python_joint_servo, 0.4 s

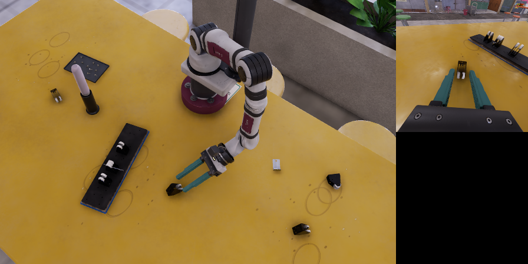R joints -63 57 123 -111 73 -20, 329 171 795, 80 -39 -47, -44 -90 0, 36. Camera 673 495 1875, -41 -32 -85, -62 79 0
arm.servo_j([-1.100, 0.991, 2.154, -1.944, 1.265, -0.353])
arm.gripper.move(0.036)

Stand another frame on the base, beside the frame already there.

arm.servo_j([-1.054, 1.045, 2.108, -1.979, 1.265, -0.343])
